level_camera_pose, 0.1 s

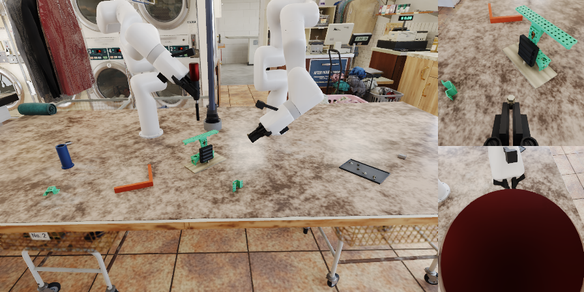R -106 210 899, 70 71 -10, -14 0 -99, 29. L 127 392 862, -81 57 -9, -12 -1 99, 3. Camera 525, -1 45 89, 100 3 0
R473553475570571490486500401029 L532598465419557491488499599003

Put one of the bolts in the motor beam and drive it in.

R473552475570571490486500401000 L519596468412547490488499599003
